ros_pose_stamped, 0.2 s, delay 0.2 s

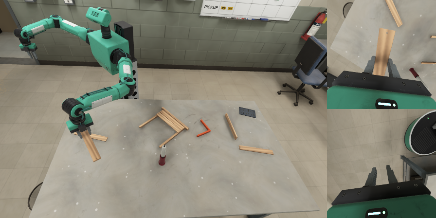R 560 -443 252, -1 0 -100, -78 63 1, 29. L 628 671 334, 0 0 -100, -99 17 0, 37. Base. Camera 737 1305 1127, -52 -45 -73, -71 70 8
right_pose: {position: {x: 0.5599, y: -0.4425, z: 0.2520}, orientation: {x: 0.431, y: -0.902, z: -0.002, w: 0.002}}
right_gripper: {position: 0.0294}
left_pose: {position: {x: 0.6276, y: 0.6711, z: 0.3340}, orientation: {x: -0.645, y: 0.764, z: 0.001, w: 0.000}}
left_gripper: {position: 0.0369}
base: {forward: 0.0000, left: 0.0000, turn_left: 0.000}

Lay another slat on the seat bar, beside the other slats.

right_pose: {position: {x: 0.5592, y: -0.4420, z: 0.2526}, orientation: {x: 0.431, y: -0.902, z: -0.002, w: 0.002}}
left_pose: {position: {x: 0.6268, y: 0.6719, z: 0.3340}, orientation: {x: -0.645, y: 0.764, z: 0.000, w: 0.000}}
left_gripper: {position: 0.0272}
base: {forward: -0.0835, left: 0.0725, turn_left: -0.002}
